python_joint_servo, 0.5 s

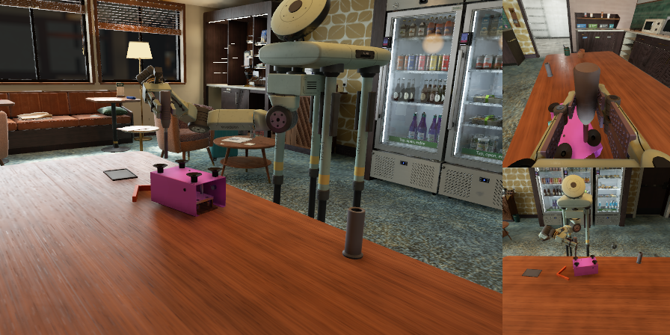R joints 59 83 -60 94 -49 66 -43, 774 65 297, 22 91 -35, 97 -23 1, 31. Torso joints 576. Base. Camera 1324 1181 419, -61 -76 -24, -78 62 2
arm.servo_j([1.036, 1.446, -1.051, 1.648, -0.859, 1.159, -0.746])
arm.gripper.move(0.031)
torso.move(0.576)
base.move(0.000, 0.000, 0.000)

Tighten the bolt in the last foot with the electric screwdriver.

arm.servo_j([1.003, 1.410, -1.019, 1.585, -0.765, 1.337, -0.870])
arm.gripper.move(0.000)
